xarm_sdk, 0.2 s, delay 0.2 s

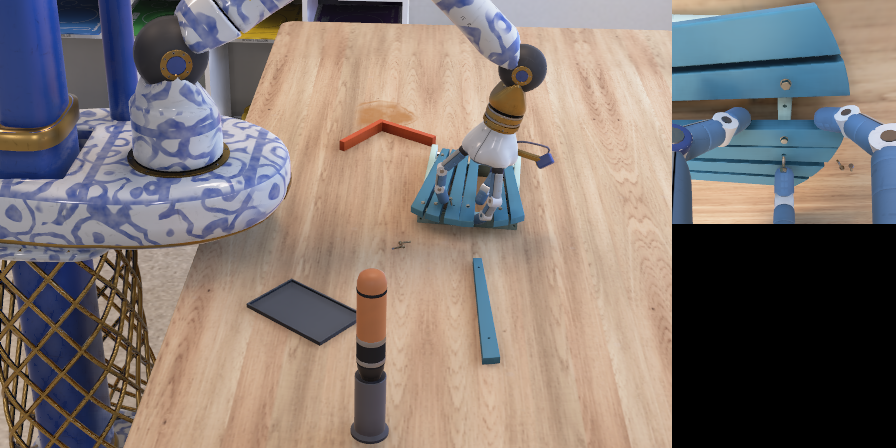R 522 81 41, -27 3 -96, -55 -83 13, 62, tips 0 -39 147, 33 17 146, -35 20 147. Base. Camera 415 -1570 903, -6 87 -48, 100 7 0
arm.set_servo_cartesian([521.6, 80.7, 41.0, 172.1, 13.8, -35.5])
arm.set_gripper_position(370)
arm.move_thumb(0.0, -39.1, 146.5)
arm.move_index(32.6, 17.4, 146.5)
arm.move_middle(-35.1, 20.5, 146.8)
base.move(0.0, 0.0, 0.0)

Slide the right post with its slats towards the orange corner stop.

arm.set_servo_cartesian([521.5, 80.7, 40.9, 172.0, 13.9, -35.5])
arm.set_gripper_position(359)
arm.move_index(32.0, 18.8, 146.5)
arm.move_middle(-32.9, 19.2, 146.3)
